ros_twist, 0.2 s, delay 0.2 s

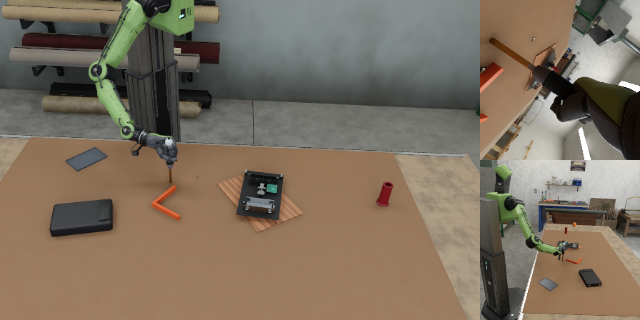R 477 -461 925, 89 -44 -5, 44 90 -4, 0, tips 35 64 103, 20 38 66, 6 37 66, -10 35 59. Base. Camera 1465 -1413 1953, -46 65 -60, 79 61 4

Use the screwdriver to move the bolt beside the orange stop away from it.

twist: {linear: {x: -0.007, y: 0.017, z: 0.002}, angular: {x: 0.00, y: 0.00, z: 0.00}}
gripper: {position: 0.000}
thumb: {thumb_x: 0.000, thumb_y: 0.000, thumb_z: 0.000}
index: {index_x: 0.000, index_y: 0.000, index_z: 0.000}
middle: {middle_x: 0.000, middle_y: 0.000, middle_z: 0.000}
ring: {ring_x: 0.000, ring_y: 0.000, ring_z: 0.000}
cmd_vel: {linear: {x: 0.000, y: 0.000}, angular: {z: 0.00}}
